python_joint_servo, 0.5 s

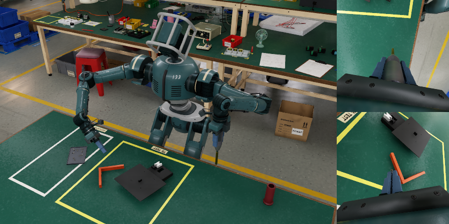R joints 79 54 -97 88 -52 51 -115, 502 -170 85, 5 70 -71, 77 43 47, 2. L joints 97 78 -74 104 -83 112 -72, 389 416 282, 0 0 -100, -99 17 0, 37. Torso joints 346. Base. Camera 1550 816 1202, -74 -42 -53, -49 87 -1
right.servo_j([1.379, 0.936, -1.697, 1.533, -0.911, 0.892, -2.000])
right.gripper.move(0.002)
left.servo_j([1.701, 1.357, -1.299, 1.814, -1.443, 1.950, -1.254])
left.gripper.move(0.037)
torso.move(0.346)
base.move(0.000, 0.000, 0.000)

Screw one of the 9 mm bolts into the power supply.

right.servo_j([1.024, 0.883, -1.467, 1.601, -0.438, 0.700, -1.985])
right.gripper.move(0.000)
left.servo_j([1.706, 1.108, -1.298, 1.915, -1.373, 1.913, -0.890])
left.gripper.move(0.000)
torso.move(0.347)
